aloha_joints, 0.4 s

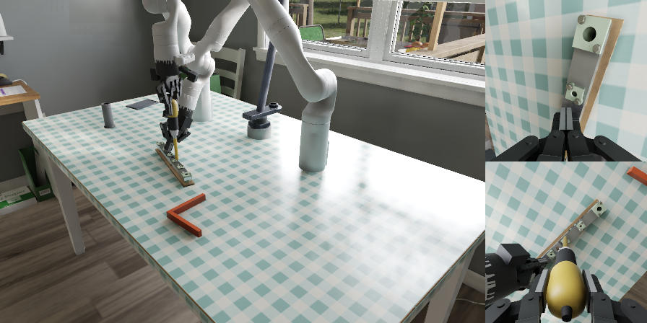R joints 25 36 -35 79 21 71 60, 419 38 985, 1 1 -100, 85 53 1, 36. L joints 84 44 29 113 28 15 -1, 396 -48 815, 50 0 -87, -87 0 -50, 0. Camera 981 1032 1339, -59 -68 -44, -76 65 -1
[1.466, 0.763, 0.509, 1.970, 0.482, 0.265, -0.011, 0.00, 0.441, 0.620, -0.614, 1.382, 0.362, 1.237, 1.051, 0.42]

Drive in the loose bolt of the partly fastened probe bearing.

[1.464, 0.789, 0.512, 1.969, 0.482, 0.242, -0.017, 0.00, 0.439, 0.625, -0.612, 1.396, 0.363, 1.222, 1.050, 0.31]
